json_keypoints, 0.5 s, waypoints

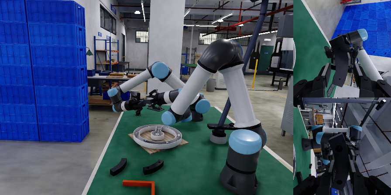R 503 -112 209, -72 60 34, 26 -22 94, 27. L 455 -71 232, 73 -60 -33, 26 -21 94, 46. Camera 462 1150 542, 1 -97 -23, -100 -2 3
{"right": {"points": [589.8, -184.5, 168.7, 497.0, -107.0, 186.9, 509.1, -117.3, 231.4]}, "left": {"points": [368.2, 1.2, 271.8, 463.9, -77.9, 263.1, 447.0, -64.1, 200.9]}}

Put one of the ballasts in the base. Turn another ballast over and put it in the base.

{"right": {"points": [589.6, -184.5, 169.2, 500.3, -110.0, 200.7, 505.5, -114.4, 219.6]}, "left": {"points": [374.9, -5.0, 267.4, 470.7, -84.1, 259.5, 453.7, -70.9, 197.1]}}
